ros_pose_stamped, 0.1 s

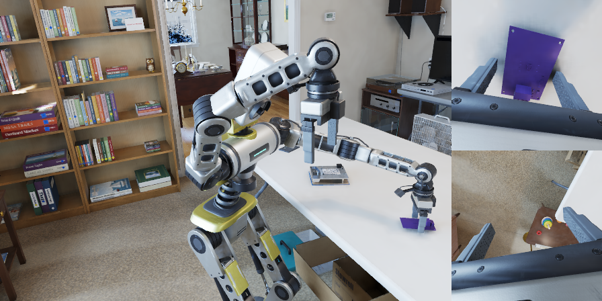R 442 -231 1277, 0 1 -100, -1 100 1, 110. L 564 384 778, 0 0 -100, -41 91 0, 89. Base. Camera 755 -923 1580, -61 70 -37, 77 63 -8
right_pose: {position: {x: 0.4422, y: -0.2307, z: 1.2771}, orientation: {x: -0.003, y: 1.000, z: 0.003, w: 0.001}}
right_gripper: {position: 0.1100}
left_pose: {position: {x: 0.5640, y: 0.3840, z: 0.7784}, orientation: {x: -0.209, y: 0.978, z: 0.000, w: 0.000}}
left_gripper: {position: 0.0895}
base: {forward: 0.0000, left: 0.0000, turn_left: 0.000}

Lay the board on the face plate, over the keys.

left_pose: {position: {x: 0.5638, y: 0.3848, z: 0.7782}, orientation: {x: -0.209, y: 0.978, z: -0.001, w: 0.000}}
left_gripper: {position: 0.0665}
